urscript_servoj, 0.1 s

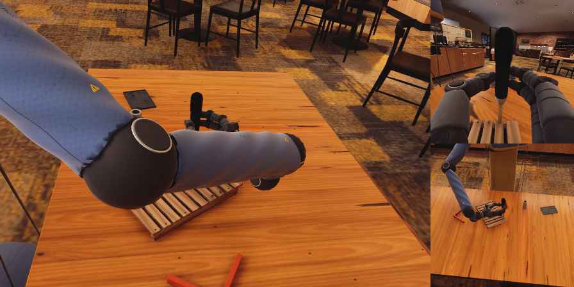R joints 45 46 -66 67 -73 70 85, 694 -241 175, -20 98 3, 98 20 0, 23, tips 0 -23 176, 15 22 178, -15 22 177. Torso joints 857. Base. Camera 274 -962 708, 46 67 -58, 86 -50 10
servoj([0.7929, 0.8109, -1.1567, 1.1653, -1.2732, 1.2134, 1.4774])
rq_move(217)
set_thumb([0.000, -0.023, 0.176])
set_index([0.015, 0.022, 0.178])
set_middle([-0.015, 0.022, 0.177])
set_torso([0.857])
set_base([0.000, 0.000, 0.0000])

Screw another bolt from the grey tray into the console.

servoj([0.7923, 0.8110, -1.1582, 1.1647, -1.2726, 1.2113, 1.4765])
rq_move(241)
set_thumb([0.000, -0.002, 0.168])
set_index([0.015, 0.003, 0.171])
set_middle([-0.015, 0.006, 0.172])
